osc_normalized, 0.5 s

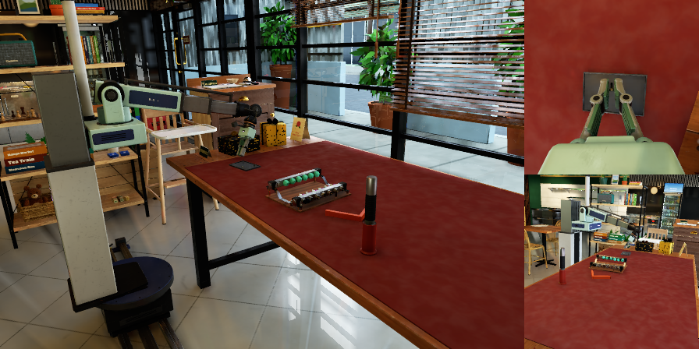R 605 -148 74, -48 -20 -85, -25 96 -8, 8. Base. Camera -262 -1909 593, 46 83 -31, 87 -50 -4

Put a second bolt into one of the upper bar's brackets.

[-0.158, -0.526, 0.098, -0.232, -0.410, -0.279, 0.99, 0.000, 0.000, 0.000]
